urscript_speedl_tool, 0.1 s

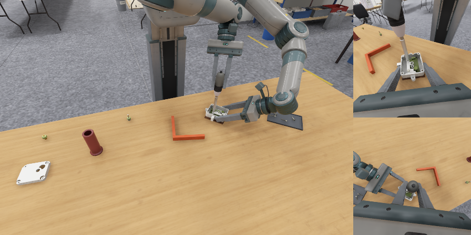R 171 408 623, -10 87 -49, -98 0 21, 33. L 209 562 621, -72 57 40, 48 0 87, 74. Base. Camera 589, 0 69 73, 100 0 0

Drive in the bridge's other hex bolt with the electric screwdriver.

speedl(in_tool([0.000, 0.000, 0.000, 0.00, 0.00, 0.00]), a=5) # right
rq_move(255) # right
speedl(in_tool([0.000, 0.000, 0.000, 0.00, 0.00, 0.00]), a=5) # left
rq_move(126) # left
set_base([0.000, 0.000, 0.00])
